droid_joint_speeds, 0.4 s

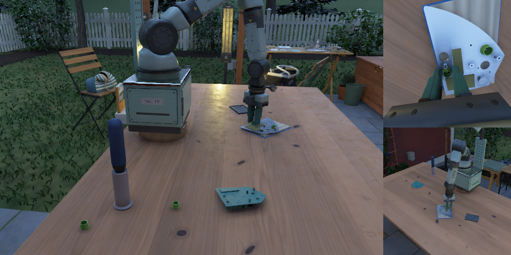R joints -31 54 -11 119 52 12 107, 368 114 790, 0 1 -100, 72 -69 -1, 25. Camera 261 -1102 1241, -12 92 -38, 99 13 0

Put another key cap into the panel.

[0.06, -0.14, -0.12, 0.06, -0.13, 0.12, -0.11, 0.62]
